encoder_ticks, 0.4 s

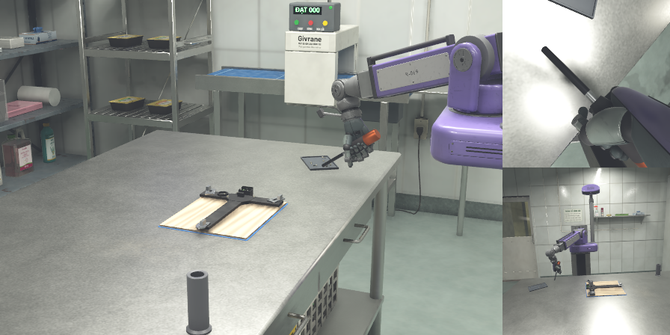R joints 32 73 41 2 -98 60, 413 -179 72, -22 79 -58, -27 -62 -74, 0, tips 36 65 102, 19 31 73, 5 29 74, -8 25 71, -20 27 71. Torso joints 684. Base. Camera -70 1789 652, 37 -89 -28, -92 -38 -1
2416,2882,41,2072,935,2731,0,36,65,102,19,31,73,5,29,74,-8,25,71,-20,27,71,684,0,0,2048

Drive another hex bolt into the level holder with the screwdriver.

2476,2873,54,2135,999,2847,0,34,69,99,19,29,61,6,28,72,-8,27,51,-18,27,48,685,0,0,2048
